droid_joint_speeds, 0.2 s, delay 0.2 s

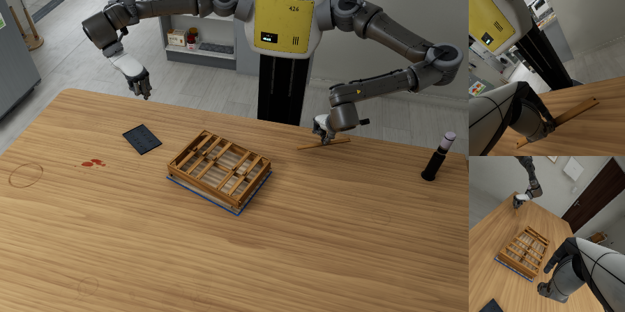R joints 49 78 -23 102 113 -82 -33, 596 -379 1053, 0 0 -100, 35 94 0, 10, tips 15 32 134, 16 70 135, 7 47 80, -11 44 71. L joints 65 69 -74 122 119 -75 -90, 430 231 831, 0 0 -100, 85 52 0, 0, tips 17 -40 134, 19 -58 135, 7 -48 68, -11 -47 60. Torso joints 662. Base. Camera 1480 177 1816, -66 -18 -73, -26 97 -1

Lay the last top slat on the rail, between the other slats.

[-0.05, 0.00, -0.01, 0.02, -0.02, 0.04, -0.02, 0.90, 0.000, 0.000, 0.000, 0.000, 0.000, 0.000, 0.000, 0.000, 0.000, 0.000, 0.000, 0.000, 0.18, -0.35, 0.05, -0.31, 0.07, 0.19, 0.49, 1.00, 0.000, 0.000, 0.000, 0.000, 0.000, 0.000, 0.000, 0.000, 0.000, 0.000, 0.000, 0.000, 0.027, 0.000, 0.000, 0.00]
